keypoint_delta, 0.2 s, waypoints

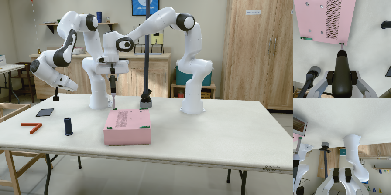R -479 377 1421, 38 64 66, -87 0 50, 12. L -213 318 1435, 1 100 -3, -98 0 -18, 32. Camera 617, 0 29 96, 100 1 0

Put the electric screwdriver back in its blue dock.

R500500500 L500490500531500506469500494
